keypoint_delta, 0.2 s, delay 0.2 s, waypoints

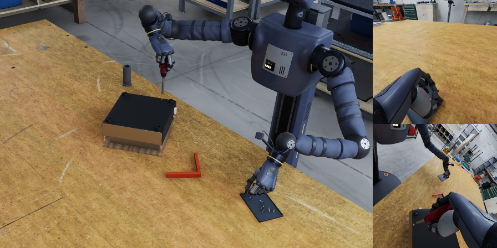R -34 878 1755, -3 100 2, 69 4 -72, 22, tips 15 26 124, 24 62 125, 6 64 125, -10 43 56, -22 42 51. L 286 1111 1279, -52 84 14, 12 -10 99, 0, tips 18 -39 106, 20 -52 108, 7 -45 63, -10 -43 55, -22 -42 51. Base. Camera 1152, 4 55 84, 100 -6 0

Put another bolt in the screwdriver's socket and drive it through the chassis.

R525482439508500488488499510t503523493i498490497m500491497r500499500l501499501 L486499503460455535454457536t501489494i501511493m500501501r500500500l500500500 B500500500
